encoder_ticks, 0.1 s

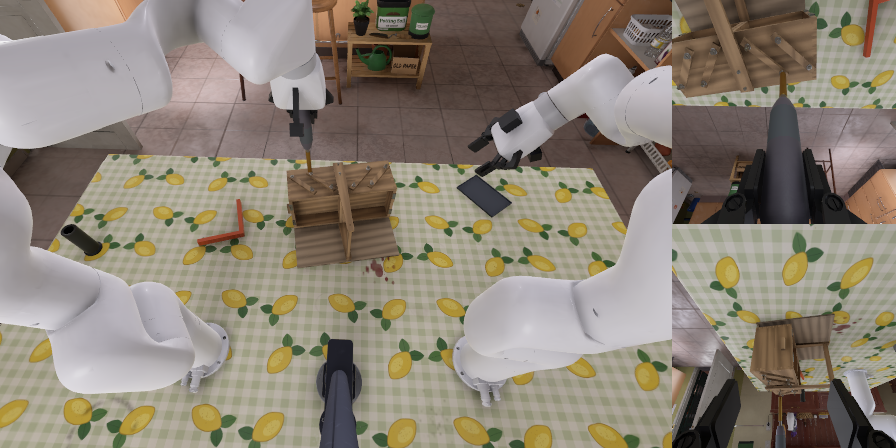R joints -5 -4 -12 121 33 77 61, 480 -326 254, 0 57 -82, -100 -1 0, 75. L joints 54 -12 -18 112 -18 65 -137, 487 98 365, 34 2 -94, -3 100 1, 31. Camera -89 3 796, 55 2 -83, 4 -100 0
1996,1998,1912,3430,2429,2920,2747,75,2661,1909,1841,3324,1847,2784,485,31

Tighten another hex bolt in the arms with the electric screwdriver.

1996,1998,1912,3430,2429,2920,2747,75,2662,1908,1842,3318,1847,2789,485,1
